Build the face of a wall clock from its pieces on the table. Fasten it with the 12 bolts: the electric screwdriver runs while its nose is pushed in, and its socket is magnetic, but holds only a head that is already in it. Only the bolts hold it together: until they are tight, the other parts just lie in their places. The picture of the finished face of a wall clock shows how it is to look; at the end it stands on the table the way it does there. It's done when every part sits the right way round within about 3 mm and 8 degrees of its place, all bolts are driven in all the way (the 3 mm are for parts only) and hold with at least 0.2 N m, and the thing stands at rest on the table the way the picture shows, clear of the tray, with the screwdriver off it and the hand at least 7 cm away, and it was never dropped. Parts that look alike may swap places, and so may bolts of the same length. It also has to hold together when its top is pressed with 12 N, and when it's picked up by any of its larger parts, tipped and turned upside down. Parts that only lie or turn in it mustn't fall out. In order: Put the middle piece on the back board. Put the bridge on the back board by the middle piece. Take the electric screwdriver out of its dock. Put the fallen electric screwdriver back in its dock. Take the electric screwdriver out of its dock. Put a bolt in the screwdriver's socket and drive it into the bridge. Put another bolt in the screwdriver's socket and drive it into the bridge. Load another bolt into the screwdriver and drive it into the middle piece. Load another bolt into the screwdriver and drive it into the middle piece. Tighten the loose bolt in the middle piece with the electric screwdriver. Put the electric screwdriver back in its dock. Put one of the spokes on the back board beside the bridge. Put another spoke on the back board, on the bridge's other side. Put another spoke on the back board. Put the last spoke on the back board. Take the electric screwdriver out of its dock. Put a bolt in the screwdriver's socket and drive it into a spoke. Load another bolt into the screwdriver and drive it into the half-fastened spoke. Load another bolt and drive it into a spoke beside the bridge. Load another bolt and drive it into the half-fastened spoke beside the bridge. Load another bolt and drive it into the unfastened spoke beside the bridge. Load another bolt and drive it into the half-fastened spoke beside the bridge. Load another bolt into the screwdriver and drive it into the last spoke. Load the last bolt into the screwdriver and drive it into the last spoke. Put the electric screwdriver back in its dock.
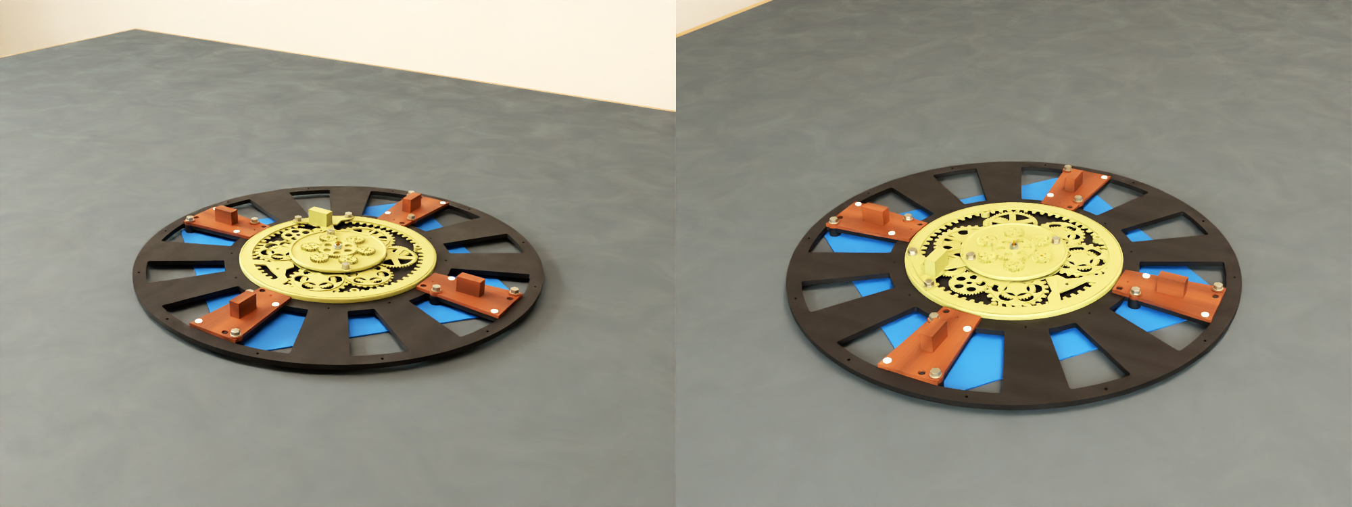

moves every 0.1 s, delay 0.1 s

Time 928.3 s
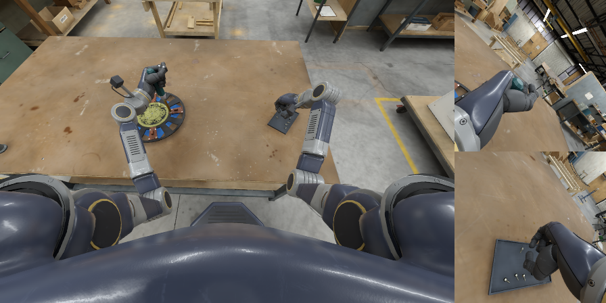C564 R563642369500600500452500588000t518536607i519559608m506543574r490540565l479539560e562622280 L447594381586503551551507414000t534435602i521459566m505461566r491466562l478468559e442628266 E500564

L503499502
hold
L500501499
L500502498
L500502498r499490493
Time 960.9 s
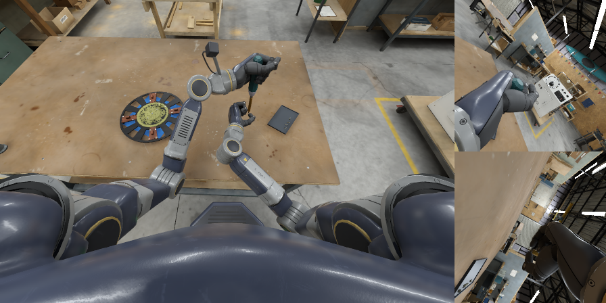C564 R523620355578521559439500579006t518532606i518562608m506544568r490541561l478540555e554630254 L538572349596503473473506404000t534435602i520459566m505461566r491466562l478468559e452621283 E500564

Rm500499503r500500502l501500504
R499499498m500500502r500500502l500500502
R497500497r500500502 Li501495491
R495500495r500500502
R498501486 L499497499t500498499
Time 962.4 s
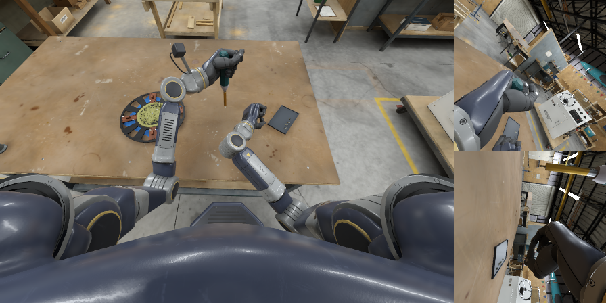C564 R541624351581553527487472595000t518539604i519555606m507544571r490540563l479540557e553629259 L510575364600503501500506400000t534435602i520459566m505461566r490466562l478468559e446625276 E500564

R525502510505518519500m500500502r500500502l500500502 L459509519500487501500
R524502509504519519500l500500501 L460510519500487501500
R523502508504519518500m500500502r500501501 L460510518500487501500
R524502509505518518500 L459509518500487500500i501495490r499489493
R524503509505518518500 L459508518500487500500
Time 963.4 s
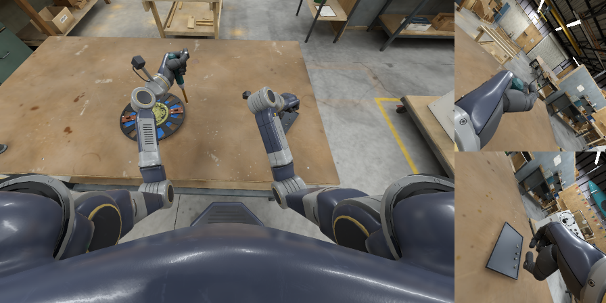C564 R565630360533594497569477568001t517535607i519559607m507543574r490540566l479539560e550624278 L466587387589503546546506411000t535435602i521459565m505461566r491466561l478468559e443626273 E500564

R523511506505517517500 L483516507500497500500t499498500
R522517505504515515500 L491514504
R521521504503513513500 L495509502
R516519501502510509500 L498504500
R510512500502506506500 Lt499498498
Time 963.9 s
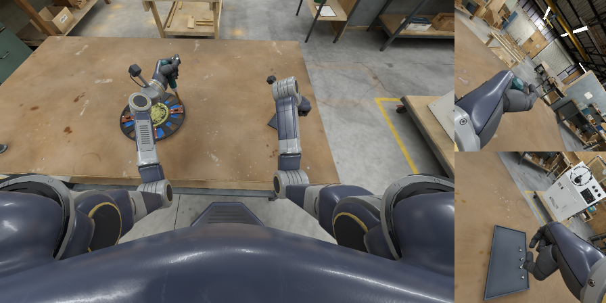C564 R574638363506600498589496546001t517535607i519559607m507543574r490540566l479539560e551622281 L458594391586503550550506414000t535435603i521459565m505461566r491466561l478468559e442626272 E500564

R505506499 Li500495491l500492492
R502501499501501501500
L500499499499500501500
hold
Lr499489494
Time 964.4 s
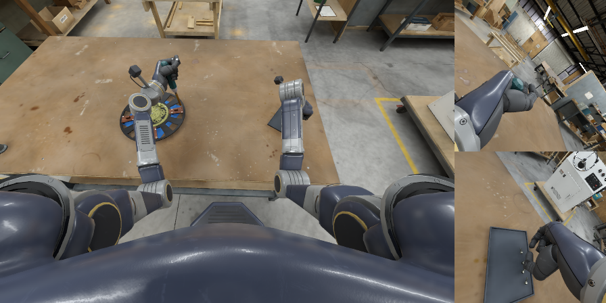C564 R577642364500600500592500540001t517535607i519559607m507543574r490540566l479539560e552622281 L458594391586503550550505414000t534434602i520459566m505461566r490466562l478468559e442626272 E500564

hold
hold
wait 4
Lt499499498
hold
Lr499490493
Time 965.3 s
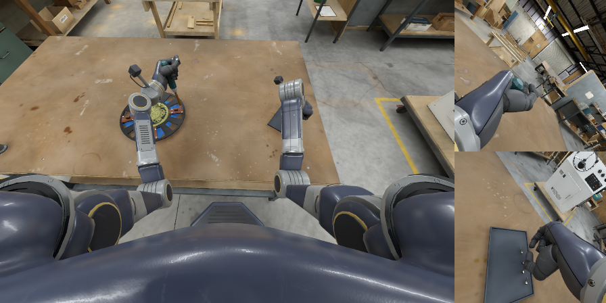C564 R577642364500600500592500540001t517535607i519559607m507543574r490540566l479539560e552622281 L458594391586504550550505414000t534435601i520459566m505461566r491466562l478468559e442626272 E500564

hold
hold
Lt500499500
hold
hold
Li501495490l500492491
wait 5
Lt499498500
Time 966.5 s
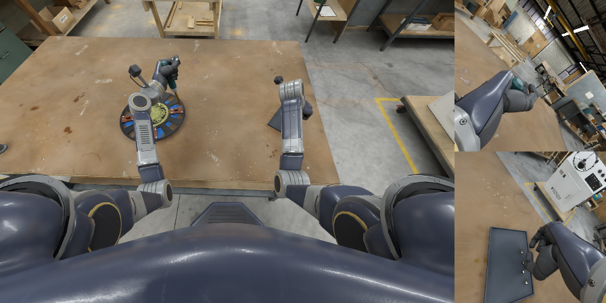C564 R577642364500600500592500540001t517535607i519559607m507543574r490540566l479539560e552622281 L458594391586504550550505414000t534435602i521459565m505461566r491466561l478468559e442626272 E500564

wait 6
Lt500498498
hold
hold
Lt499498498
hold
hold
hold
Lt499499499
hold
hold
Li500495491
hold
hold
Lt499499500r498489494
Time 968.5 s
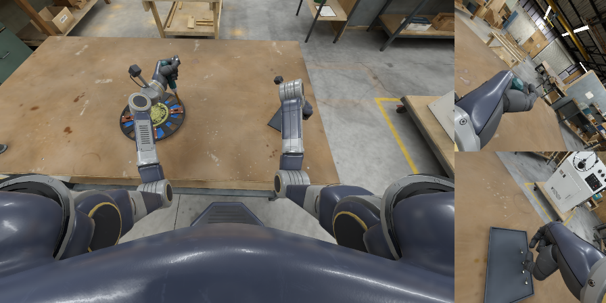C564 R577642364500600500592500540001t517535607i519559607m507543574r490540566l479539560e552622281 L458594391586504550550505414000t534435601i520459565m505461566r491466561l478468559e442626272 E500564

L501499500
hold
L501499500
L500500499l501491492
L500501499t500498499i501495491
L500502499r499489493
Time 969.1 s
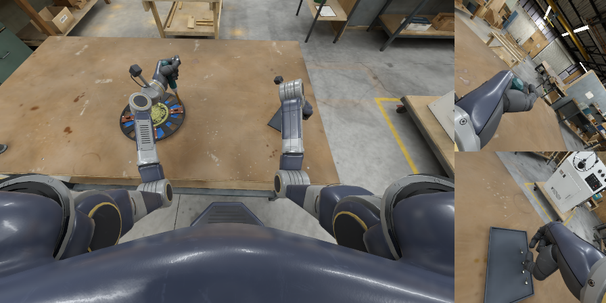C564 R577642364500600500592500540001t517535607i519559607m507543574r490540566l479539560e552622281 L458595392586504550550505414000t534435602i520459566m505461566r490466562l478468559e442626272 E500564

L500502499
L500502499
L500502499
L500502499
L500501498l500492491
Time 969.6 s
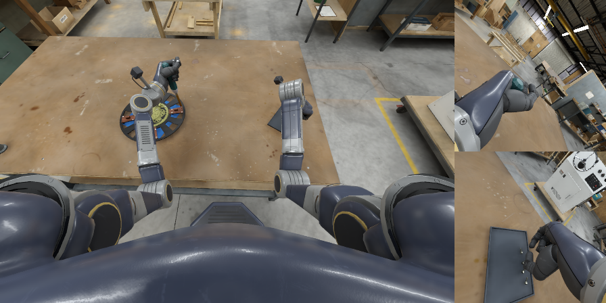C564 R577642364500600500592500540001t517535607i519559607m507543574r490540566l479539560e552622281 L458596392586503550550505414000t534435602i520459566m505461566r490466562l478467559e442626272 E500564

L500500498
L500500499
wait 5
Lt499499498
L500500499
Ll500492492
hold
hold
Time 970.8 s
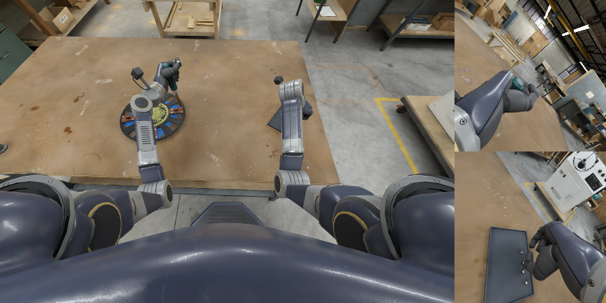C564 R577642364500600500592500540001t517535607i519559607m507543574r490540566l479539560e552622281 L458597392586504550550505414000t534435601i520459566m505461566r490466562l478468559e442626272 E500564

hold
Lt500499500
hold
hold
hold
Lt499498500r499490493
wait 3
Li500495490
hold
L500501499m499495489
L500504499t499498498l500492491
L500507499i501495490
L499508499
L499508499r499489493
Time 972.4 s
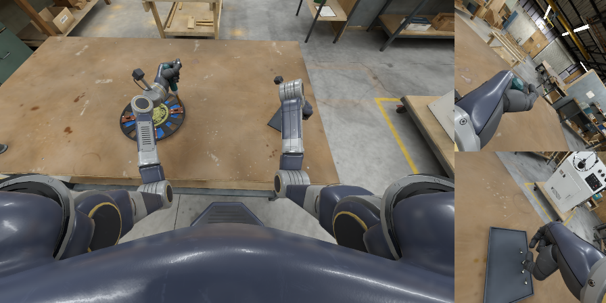C564 R577642364500600500592500540001t517535607i519559607m507543574r490540566l479539560e552622281 L458598392586504551550506414000t534434602i520459565m505461566r491466561l478468559e442626272 E500564

L499508499
R499500500
hold
hold
Lm500494489
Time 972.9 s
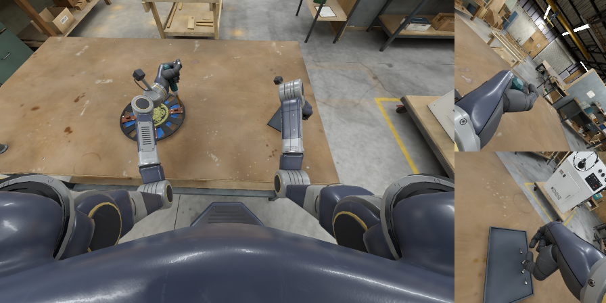C564 R577642364500600500592500540001t517535607i519559607m507543574r490540566l479539560e551622281 L458598392586505551550506414000t534434602i521459565m505461566r491466561l478468559e442626272 E500564

L498508499
hold
hold
Lt500499499
hold
